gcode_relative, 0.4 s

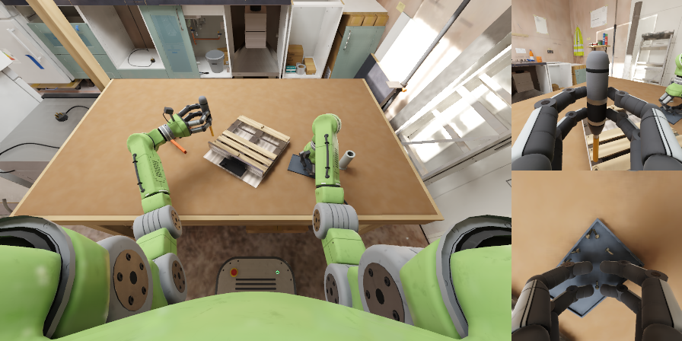R 541 -243 772, 0 -2 -100, -92 -38 1, 8, tips 18 -12 131, 18 12 131, -18 12 131, -18 -12 130. L 669 202 967, 64 -76 0, -76 -64 -1, 23, tips 18 20 145, 18 -19 146, -18 -19 146, -18 20 146. Base. Head 0 58. Camera 103 1 1446, 53 0 -85, 0 -100 0

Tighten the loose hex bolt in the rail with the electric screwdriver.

T1 G91 G1 X-0.1 Y-0.9 Z-11.3 A0.0 B0.0 C0.0 S8.8
T2 G91 G1 X0.0 Y0.0 Z0.0 A0.0 B0.0 C0.0 S8.1
